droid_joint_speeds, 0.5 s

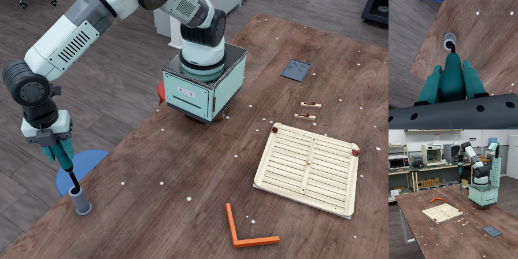R joints 83 43 -23 79 18 61 -63, -69 -593 276, 0 0 -100, 73 69 0, 34. Camera 485 -837 903, -37 57 -73, 84 54 0

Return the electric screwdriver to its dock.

[0.08, 0.26, 0.09, 0.06, 0.08, -0.32, -0.08, 1.00]
